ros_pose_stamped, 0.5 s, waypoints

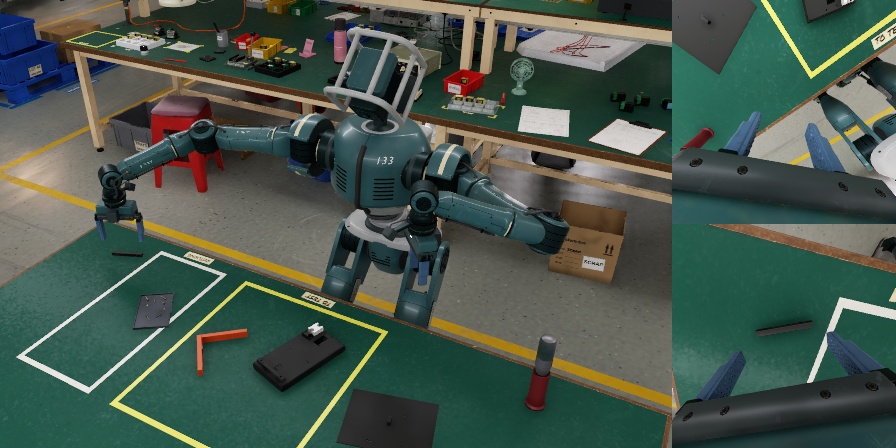R 369 -709 76, 0 0 -100, -43 90 0, 110. L 319 251 246, 0 0 -100, -77 -64 0, 60. Base. Camera 1548 721 1202, -74 -42 -53, -49 87 -1
right_pose: {position: {x: 0.3686, y: -0.7085, z: 0.0761}, orientation: {x: -0.218, y: 0.976, z: -0.002, w: 0.000}}
right_gripper: {position: 0.1100}
left_pose: {position: {x: 0.3193, y: 0.2506, z: 0.2465}, orientation: {x: 0.906, y: -0.422, z: 0.000, w: 0.000}}
left_gripper: {position: 0.0603}
base: {forward: 0.0000, left: 0.0000, turn_left: 0.000}

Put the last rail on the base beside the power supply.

right_pose: {position: {x: 0.3617, y: -0.7101, z: 0.0145}, orientation: {x: -0.195, y: 0.981, z: -0.002, w: 0.001}}
left_pose: {position: {x: 0.3192, y: 0.2505, z: 0.2467}, orientation: {x: 0.906, y: -0.422, z: 0.000, w: 0.000}}
base: {forward: -0.0001, left: -0.0002, turn_left: 0.000}
